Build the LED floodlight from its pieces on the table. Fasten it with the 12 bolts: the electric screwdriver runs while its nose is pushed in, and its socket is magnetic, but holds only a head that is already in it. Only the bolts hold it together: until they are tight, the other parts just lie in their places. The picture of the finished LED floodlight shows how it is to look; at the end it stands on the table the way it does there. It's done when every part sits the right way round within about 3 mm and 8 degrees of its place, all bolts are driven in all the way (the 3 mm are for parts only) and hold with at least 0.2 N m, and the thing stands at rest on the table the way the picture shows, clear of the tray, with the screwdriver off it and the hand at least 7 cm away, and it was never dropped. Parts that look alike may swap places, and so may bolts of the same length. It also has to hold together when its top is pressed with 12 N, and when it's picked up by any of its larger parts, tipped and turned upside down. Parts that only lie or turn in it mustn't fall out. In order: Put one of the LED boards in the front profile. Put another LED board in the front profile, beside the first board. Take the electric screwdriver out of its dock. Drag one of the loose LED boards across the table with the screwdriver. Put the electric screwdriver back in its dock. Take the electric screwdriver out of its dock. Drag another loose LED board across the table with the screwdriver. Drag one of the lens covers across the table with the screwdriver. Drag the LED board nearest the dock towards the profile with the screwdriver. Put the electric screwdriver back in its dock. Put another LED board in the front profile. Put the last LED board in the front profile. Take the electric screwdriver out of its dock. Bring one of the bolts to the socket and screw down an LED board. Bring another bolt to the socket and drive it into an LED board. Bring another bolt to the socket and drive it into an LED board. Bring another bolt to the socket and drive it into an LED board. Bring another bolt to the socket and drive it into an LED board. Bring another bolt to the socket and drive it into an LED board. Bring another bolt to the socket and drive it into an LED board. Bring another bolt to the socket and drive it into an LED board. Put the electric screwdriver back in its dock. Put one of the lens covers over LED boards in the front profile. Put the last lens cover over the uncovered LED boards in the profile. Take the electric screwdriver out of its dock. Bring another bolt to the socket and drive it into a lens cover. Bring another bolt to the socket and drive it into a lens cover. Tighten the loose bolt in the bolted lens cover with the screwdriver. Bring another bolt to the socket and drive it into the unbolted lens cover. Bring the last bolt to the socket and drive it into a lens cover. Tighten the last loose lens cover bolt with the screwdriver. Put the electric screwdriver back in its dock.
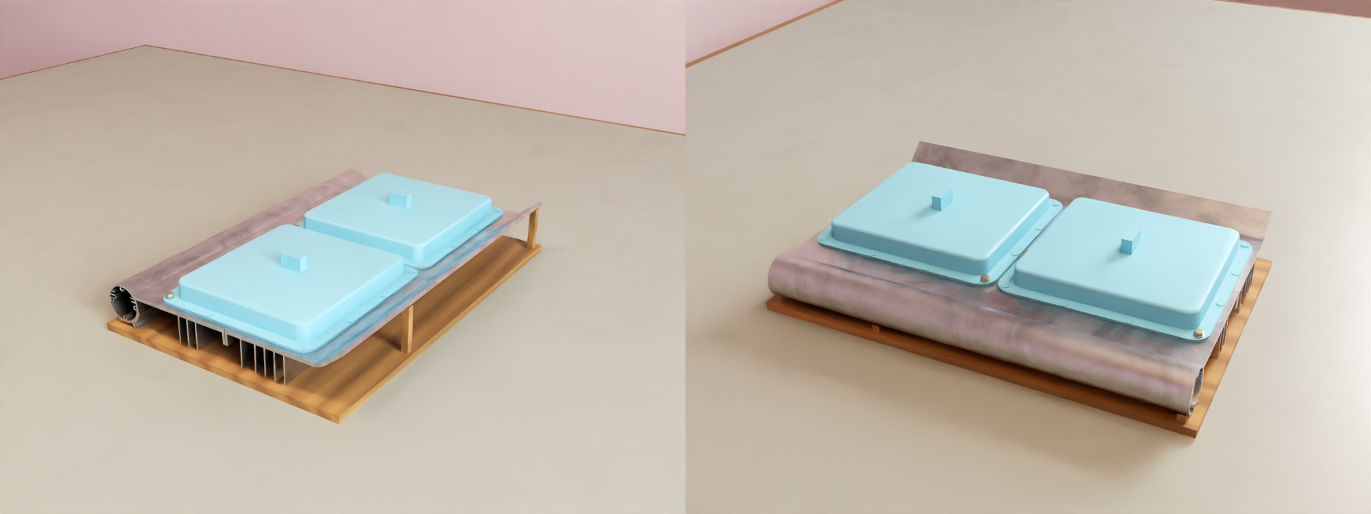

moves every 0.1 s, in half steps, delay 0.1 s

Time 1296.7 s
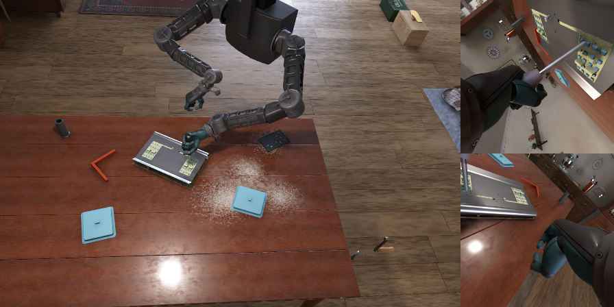C553 R481831561500600500406500466003t518534606i518561608m506543574r490540566e439776632 L478814476477509403597493476000t536437603i519465571m505466571r491470565e592762513

hold
Lm501487488
hold
hold
Lm500487488
hold
hold
hold
hold
Lr499488486
hold
hold
Lm499487488
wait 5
Lm500487488
Lr500487487
R501502502503498501500
R500506504510490501500 L501498502
R502510508522480504500 L501488502
R503514514539466504500 L502478499499500503500
R504518516550454505500 L505462493503498505500r499488487
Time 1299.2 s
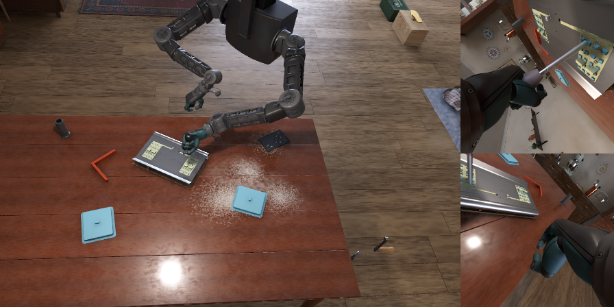C553 R481832562498600509409502459003t518534606i518561608m506543574r490540566e439775631 L478814477477509403597492476000t536437603i520465571m505466571r492470565e592761512

R501516515554448503500 L512446484511494508500e521468493
R501514518557444501500e509474475 L524440480519490515500r498488486
R499510519558444498500 L540464481531482524500
R498506517556444495500 L557500483542476532500
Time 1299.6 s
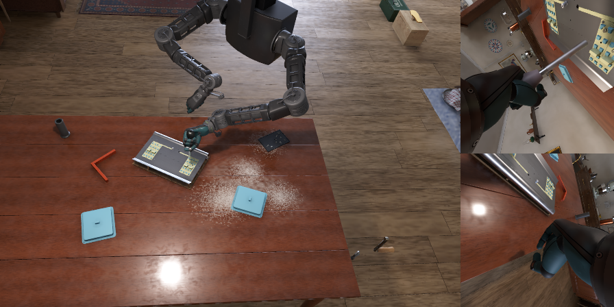C553 R481835568484586548433526430003t518534606i518561608m506543574r490540566e442769625 L482803474481516403598503482000t536437603i520465571m505466571r491470565e599756511

R496504518555442493500 L565528490546474534500m500487488
R497500515554442491500 L565536494547474536500
R495498512554442487500 L564544500547474536500
R495496507553442485500e514482479 L563548507546474534500
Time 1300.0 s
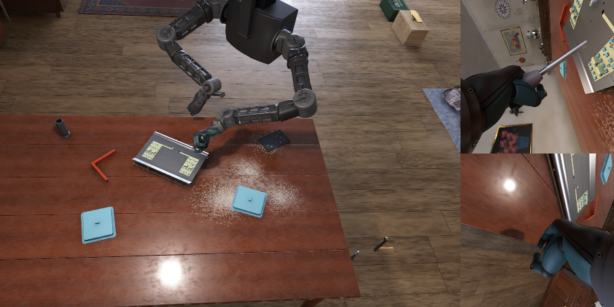C553 R480835573463563568467559426003t518534606i518561608m506543574r490540566e444766620 L496810472491545411595531506000t536437603i520465571m506466571r491470565e610762513

R494492506551442481500 L558552514544474535500
R493492504552442479500 L551552518542474532500e535516510
R492492502551442477500 L539542518534480525500
R494490497547440474500 L525526513524486519500
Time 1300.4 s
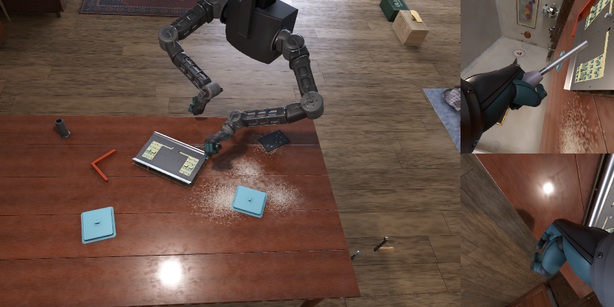C553 R478833574440544567506586450003t518534606i518561608m506543574r490540566e447764616 L508822476492569428581546536000t536437603i520465571m506466571r491470565e618765516

R493490492547442470500 L515514506513492511500
R494492489546442468500
R495492487543442465500
R497492486542442464500
